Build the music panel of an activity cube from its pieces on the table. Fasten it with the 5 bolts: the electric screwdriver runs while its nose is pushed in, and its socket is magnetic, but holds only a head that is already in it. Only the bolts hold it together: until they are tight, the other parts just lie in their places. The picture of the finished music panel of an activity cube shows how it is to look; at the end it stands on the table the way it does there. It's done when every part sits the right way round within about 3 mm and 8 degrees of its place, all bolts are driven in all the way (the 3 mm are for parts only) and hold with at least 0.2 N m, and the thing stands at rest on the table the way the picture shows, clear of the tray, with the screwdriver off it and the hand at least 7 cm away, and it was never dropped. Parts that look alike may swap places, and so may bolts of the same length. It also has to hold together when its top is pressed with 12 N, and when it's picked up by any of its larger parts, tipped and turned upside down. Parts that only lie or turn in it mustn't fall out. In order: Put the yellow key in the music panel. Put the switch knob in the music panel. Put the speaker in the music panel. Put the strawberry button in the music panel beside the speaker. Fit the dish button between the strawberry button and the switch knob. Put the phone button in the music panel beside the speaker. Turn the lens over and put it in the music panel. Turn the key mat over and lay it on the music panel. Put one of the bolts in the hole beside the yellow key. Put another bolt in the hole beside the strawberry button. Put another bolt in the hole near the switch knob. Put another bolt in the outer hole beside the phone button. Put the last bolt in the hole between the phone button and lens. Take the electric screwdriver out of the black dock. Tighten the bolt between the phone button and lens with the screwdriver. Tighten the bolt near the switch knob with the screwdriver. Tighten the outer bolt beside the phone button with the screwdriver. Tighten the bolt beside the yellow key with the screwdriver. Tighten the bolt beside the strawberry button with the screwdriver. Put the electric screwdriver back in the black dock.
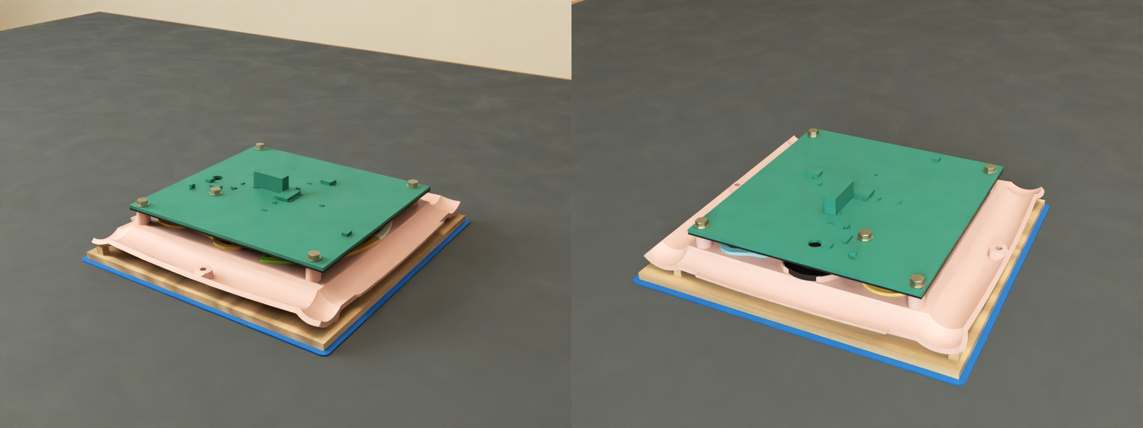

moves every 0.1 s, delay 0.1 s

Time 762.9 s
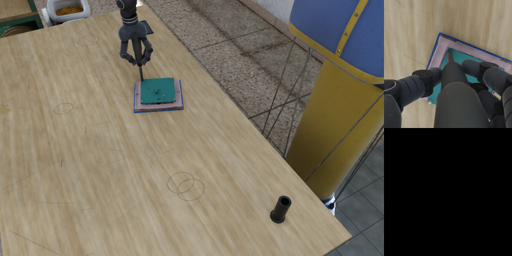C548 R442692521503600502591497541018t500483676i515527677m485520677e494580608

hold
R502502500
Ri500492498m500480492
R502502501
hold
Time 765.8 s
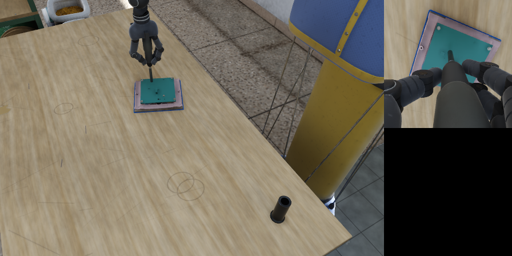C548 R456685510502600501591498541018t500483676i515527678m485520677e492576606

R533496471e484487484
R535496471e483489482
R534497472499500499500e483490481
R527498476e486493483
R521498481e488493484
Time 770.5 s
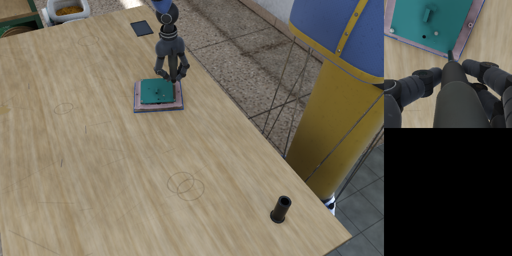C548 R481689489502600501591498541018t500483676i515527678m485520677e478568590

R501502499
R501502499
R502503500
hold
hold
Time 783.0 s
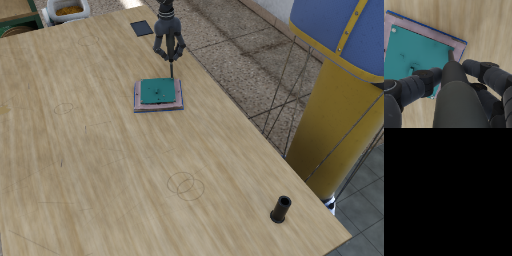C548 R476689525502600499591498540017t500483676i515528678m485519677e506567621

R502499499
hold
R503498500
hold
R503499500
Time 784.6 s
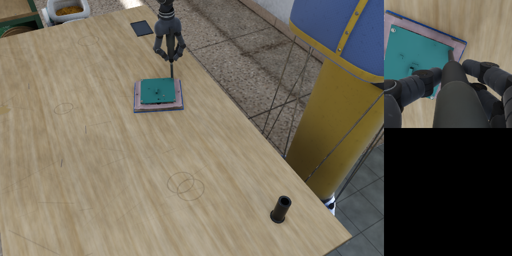C548 R476689525502600499591499540017t500483676i515528677m485519677e506567621

hold
R502496500
hold
R502498498
R503499497
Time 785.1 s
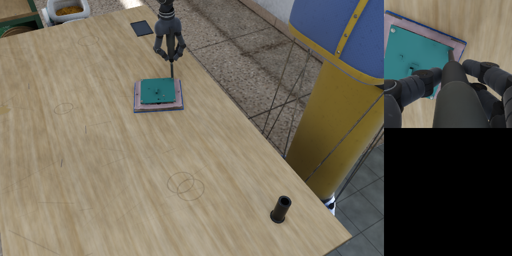C548 R477689525502600499591498541017t500483676i515528677m485519677e507570622

hold
R502498500
R502498502
hold
R501499501
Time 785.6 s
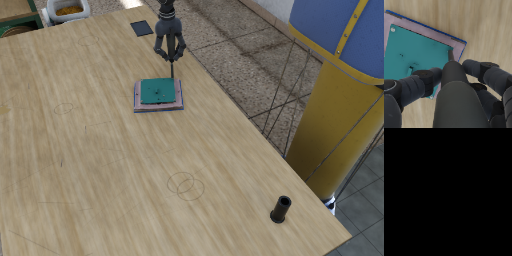C548 R477689525502600500591499541017t500483676i515528677m485519677e507570622

R500499501
R499498500
hold
R500499499
R500499498
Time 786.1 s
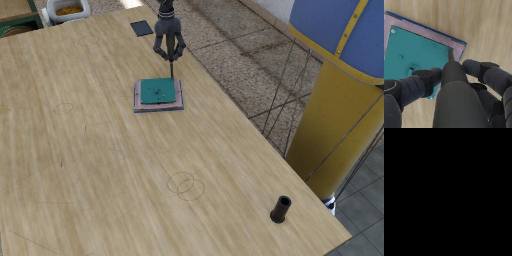C548 R476689525502600499591498540017t500483676i515528677m485519677e508570622

R501498498
R501498498
R502498498
R502499498
R503499498
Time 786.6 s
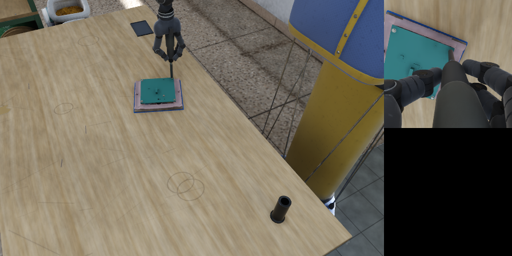C548 R476689525502600500591498541017t500483676i515528677m485519677e507570621

R503498499
R503498500
R503498500
R502498500
R501498501
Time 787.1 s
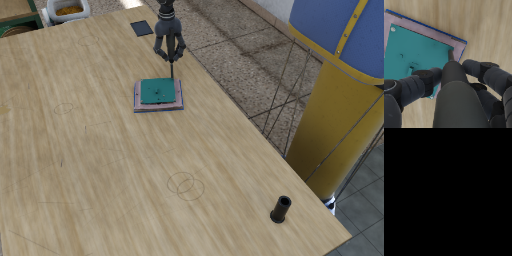C548 R477690524502600499591499541017t500483676i515528677m485519677e507571621

hold
hold
R501498500
hold
Re505512503
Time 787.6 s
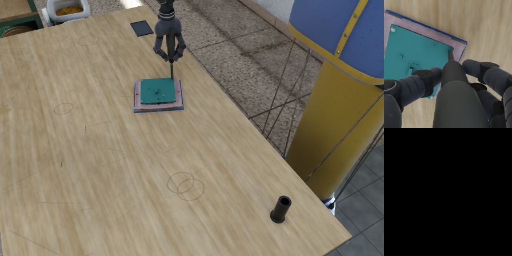C548 R477690525502600499591499540017t500483676i515528677m485519677e508570622

hold
hold
hold
R501499499
R501501499
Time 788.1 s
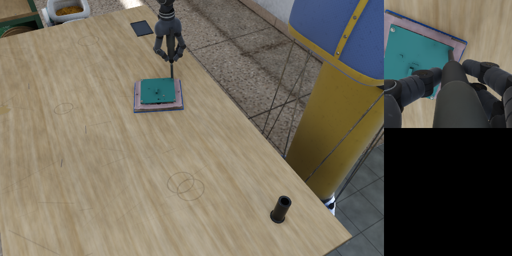C548 R477690525502600499591499541017t500483676i515528677m485519677e509573622

R501502500
R502503500
hold
hold
R502502500
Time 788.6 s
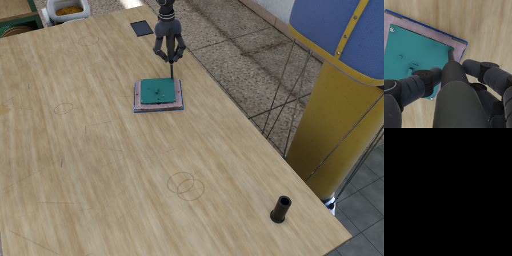C548 R476691525502600499591499540017t500483676i515528677m485519677e508574622

hold
hold
hold
R502502500
hold
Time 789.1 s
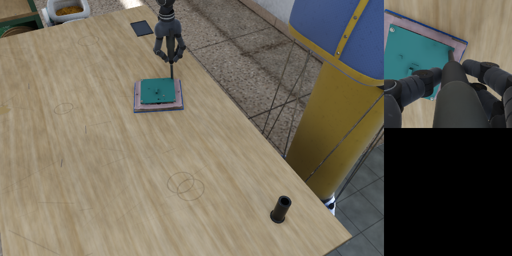C548 R476691524502600499591499540017t500483676i515528677m485519677e508574622

R502502500
hold
R502502500
hold
R502502500
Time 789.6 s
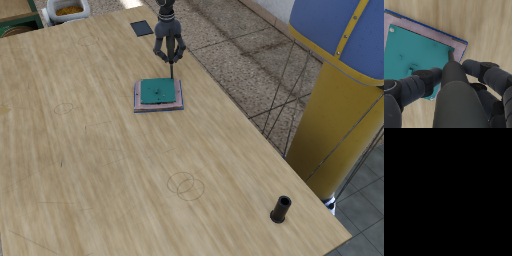C548 R476692525502600499591499540017t500483676i515528677m485519677e508574622

hold
R502502500
hold
R502502500
hold
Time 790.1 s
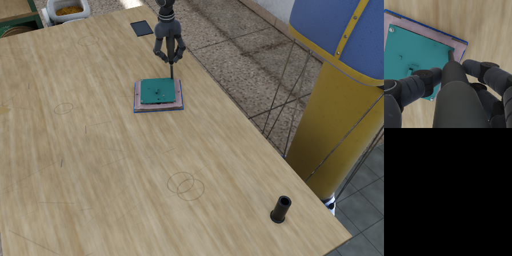C548 R476692525502600499591499540017t500483676i515528677m485519677e508574622

R502502500
hold
R502502500
hold
R502502500
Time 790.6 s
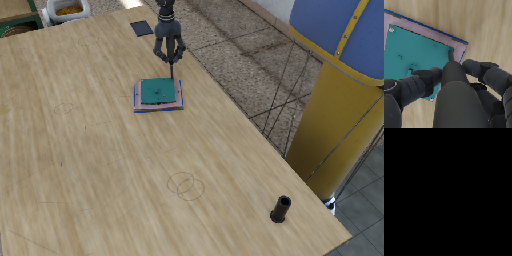C548 R476692525502600499591499541017t500483676i515528677m485519677e508574622

hold
R502502500
R502503500
hold
hold
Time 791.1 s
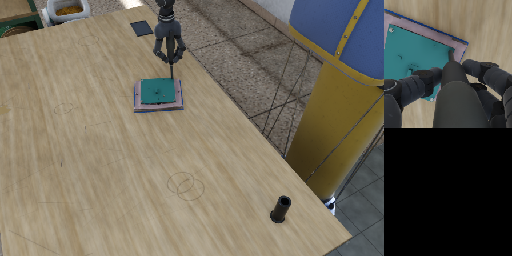C548 R476692525502600499591499541017t500483676i515528677m485519677e508575622

R502502500
hold
hold
hold
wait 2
Re507515502
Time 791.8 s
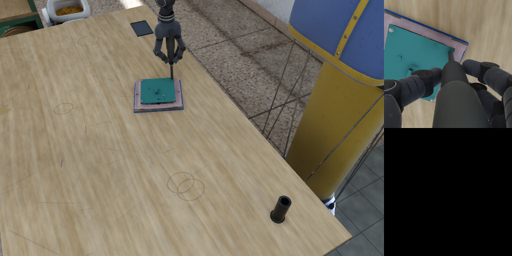C548 R476692525502600499591499541017t500483676i515528677m485519677e508575622

hold
hold
hold
hold
hold
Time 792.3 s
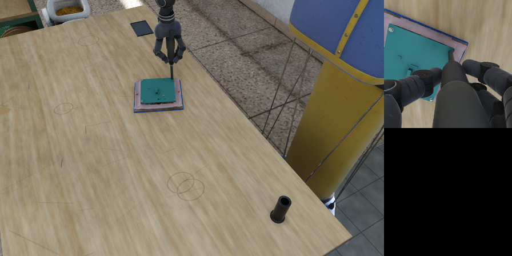C548 R476692525502600499591499541017t500483676i515528677m485519677e510578622

hold
hold
hold
hold
hold
R502500500
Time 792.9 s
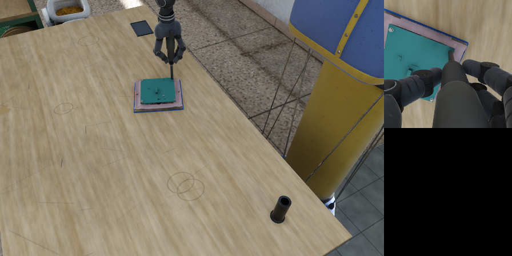C548 R476692525502600499591499541017t500483676i515528677m485519677e510578622

R502497500
R502493500
R502490500
R499485496
R496480491
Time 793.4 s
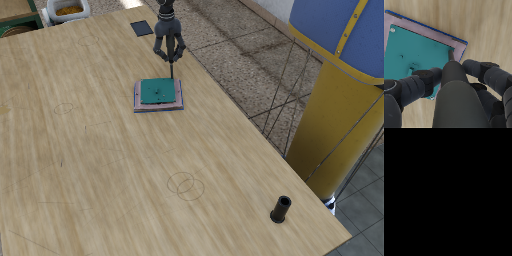C548 R476690525502600499591499540017t500483676i515528677m485519677e510577623

R493484487
R490492485
R489498483e487513487
R489499483e485504487
R489498483e485500487
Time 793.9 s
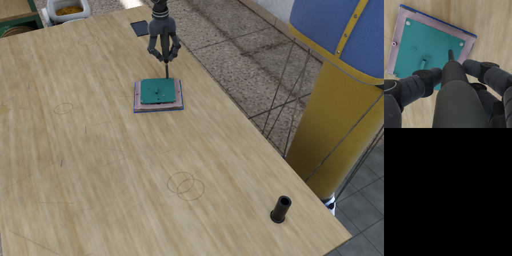C548 R471686517502600499591498541017t500483676i515528677m485519677e505583617

R490497482e484499486
R490497481e484499485
R489497481e484498485
R488498479e483498483
R484498476500500501500e480499479
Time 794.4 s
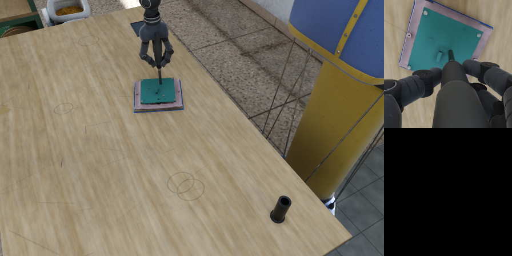C548 R464686507502600500591498541017t500483676i515528677m485519677e495583608

R480496472e477498475
R477496468e475499471
R476496465e475498468
R480497468e477494470
R484498474e481489475
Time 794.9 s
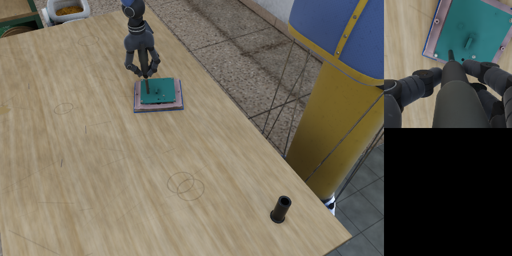C548 R451685490502600499591498541017t500483676i515528677m485519677e482583593

R490500482e487491482
R495500489
R499500494e496498495
hold
hold
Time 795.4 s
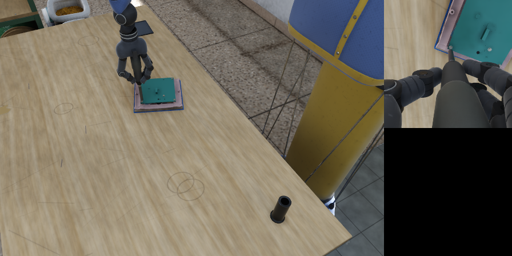C548 R446687483502600500591499541017t500483676i515528677m485519677e475579584

hold
hold
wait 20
R501498502
R500499505501499500500e501496502
R500500505
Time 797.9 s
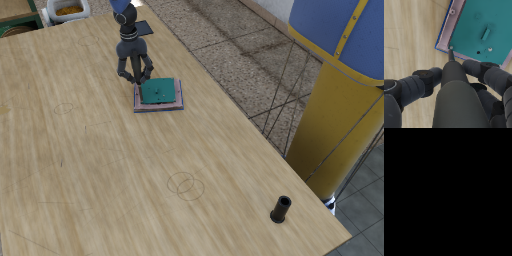C548 R446687483501600499591499541017t500483676i515528677m485519677e475578584

R500500502e500493501
R501501501
R501500500e499493500
hold
hold
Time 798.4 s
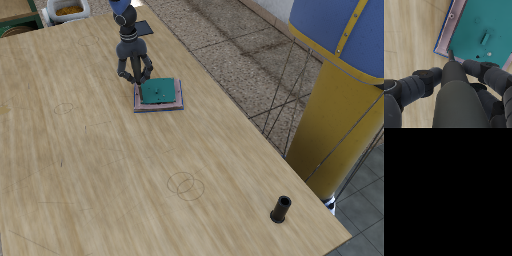C548 R446688485502600500591498541017t500483676i515528677m485519677e475575584

hold
hold
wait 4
R501499500
R501501500
R502503499
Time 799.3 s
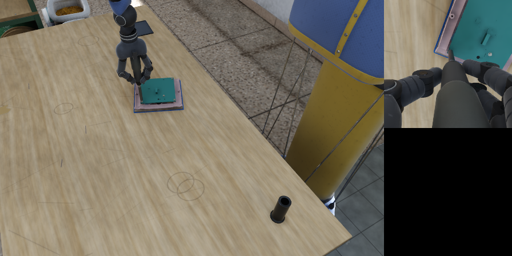C548 R446689485502600500591499541017t500483676i515528677m485519677e475575584

R502503499
R502503500
hold
R502502500
R501503501
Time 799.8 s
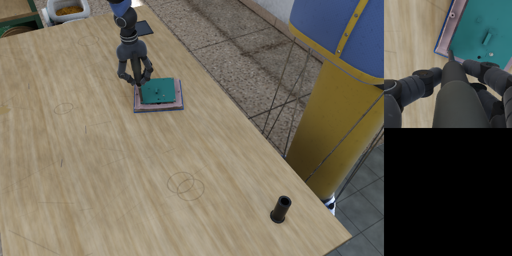C548 R446690485501600500591499541017t500483676i515528677m485518677e474575584

hold
hold
R502501500
R502502500
hold
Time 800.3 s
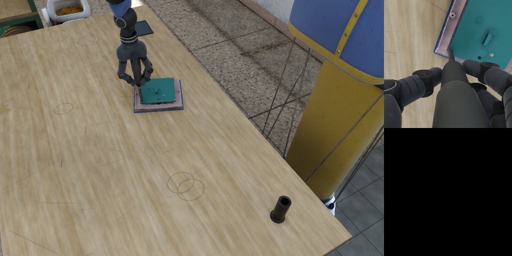C548 R446691485501600500591499541017t500483676i515528677m485518677e474576584

R502502501
R502503501
hold
hold
R502502500
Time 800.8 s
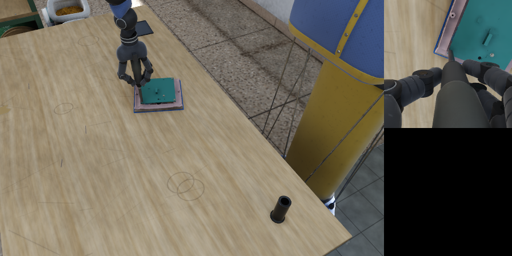C548 R446691485501600500591499541017t500483676i515528677m485518677e474576584

hold
R502503500
hold
hold
R501502501
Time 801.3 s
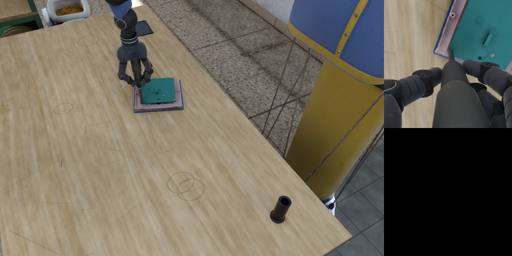C548 R446692485501600500591499541017t500483676i515528677m485518677e474576583

hold
hold
R502503501
hold
hold
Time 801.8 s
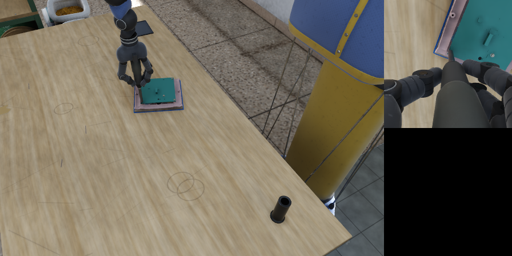C548 R446692485501600500591499541017t500483676i515528677m485518677e474576583

hold
hold
R502503500
hold
hold
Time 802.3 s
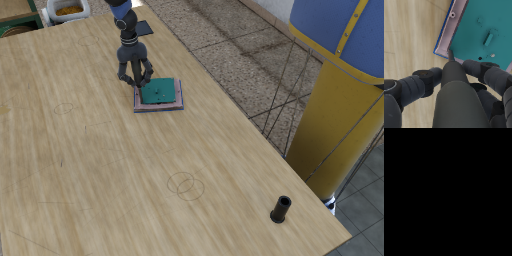C548 R446692485501600500591499541017t500483676i515528677m485518677e474576583

hold
hold
R502503501
hold
hold
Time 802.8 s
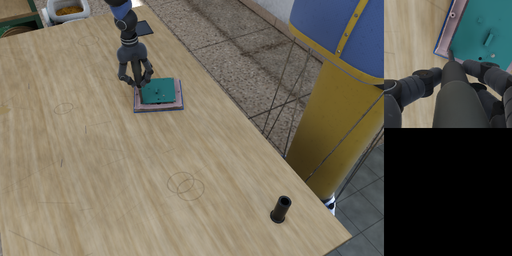C548 R446692485501600500591499541017t500483676i515528677m485518677e474577583

hold
Ri500486496m500489495
Rm500491496
hold
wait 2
Re516557506
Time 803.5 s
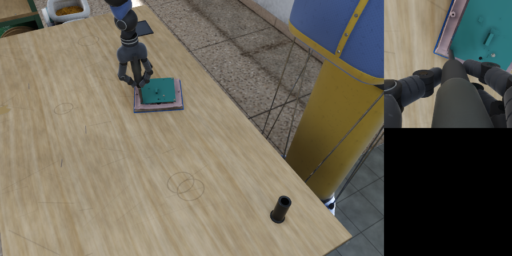C548 R446693485501600500591499541015t500484675i515529677m485514676e475577584

hold
Rt500519492m500488496
R501503503500501500500
hold
hold
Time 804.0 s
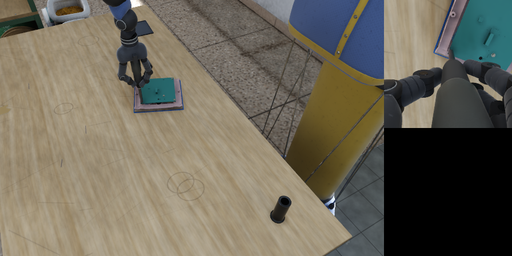C548 R446693485501600499591499541014t500484676i515529677m485514676e478590585

hold
Rt500519491
hold
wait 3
R502501501
R502498501
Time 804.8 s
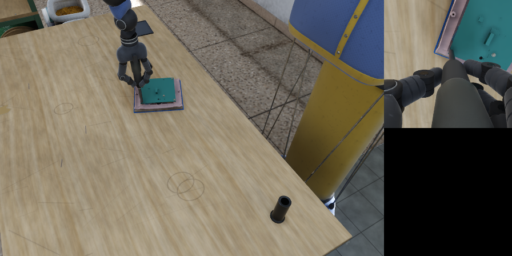C548 R446692485501600499591499541014t500484676i515529677m485514676e479590585

R502494501e498493500
R502489501e497487501
R504484499e495484499
R510477491e492482494
R518479481e489481488
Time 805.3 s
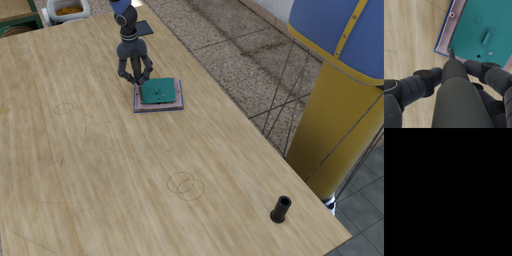C548 R446688484501600499591499541014t500484676i515529677m485514676e477585586

R527486471e484479480
R534492466e481477474
R536493466e481475472
R536492468e482472470
R536492468i500485496m500488495e482470466
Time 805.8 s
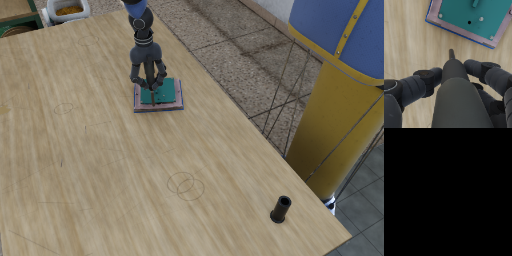C548 R461683470501600500591500541014t500484676i515529677m485513676e468573573

R536492466e481467460
R535493466e483472459
R536492466e486479458
R536492467e488480457
R536494467e490488457
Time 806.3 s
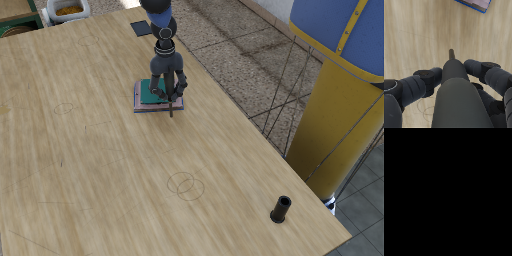C548 R482679450501600500591499541014t500484676i515529677m485513676e458557550

R534493466e492497459
R534493466499500500500e493500458
R534493467
R536490467e496492453
R536488466m500487495e499477445
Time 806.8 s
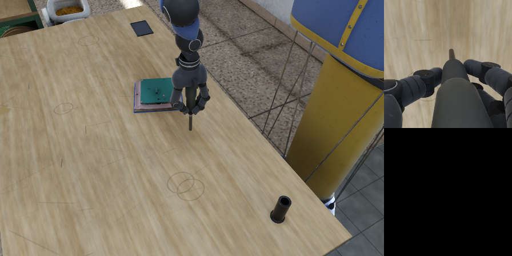C548 R500677431501600499591500541014t500485676i515529678m485513676e453554523

R538491466e502483446
R537493467e504495452
R537494468
R535492467e507500454
R534491467e509498454
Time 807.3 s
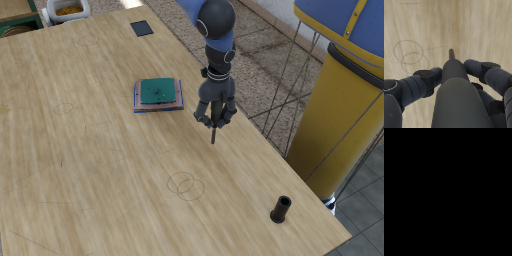C548 R520673413501600500591500541014t500485676i515529678m485513677e454548491

R535491464i500484496e512496452
R537493464e517482446
R535493466e519477449
R535493467e519488456
R535491467e520496461
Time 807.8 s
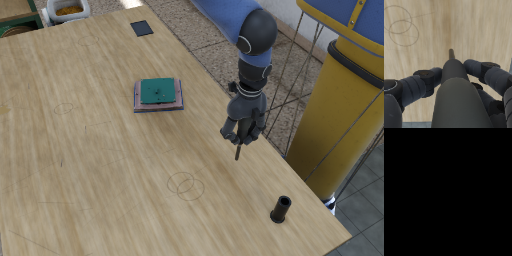C548 R539670393501600500591499541014t500484676i515529678m485513677e463542460

R533490465499500500500e521497463
R531493466
R530496466e523502466
R532498465
R533500467e525504467
